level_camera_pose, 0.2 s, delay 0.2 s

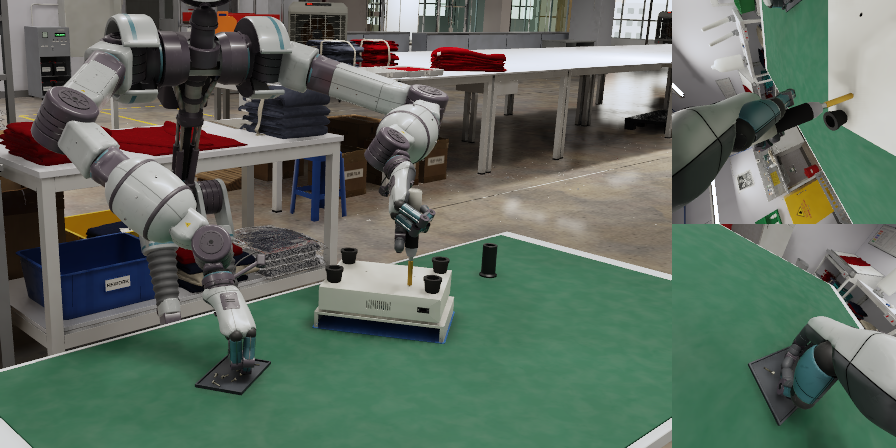R -167 713 1507, 5 100 1, 32 0 -95, 0, tips 24 50 133, 28 66 135, 9 54 86. L 239 469 1728, 80 45 -40, 51 -16 85, 0, tips 83 -118 98, 31 -59 104, 7 -55 93. Base. Camera 715, 1 26 97, 100 -3 0
R458678627505600501532500405000t500500500i500500500m500500500 L560617682580545460551484585000t500500500i500500500m500500500 B500500500

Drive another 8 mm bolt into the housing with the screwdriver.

R458678627505600502532500405001t500501500m500501499 L560618682580544460551485585000i500501496m500499494
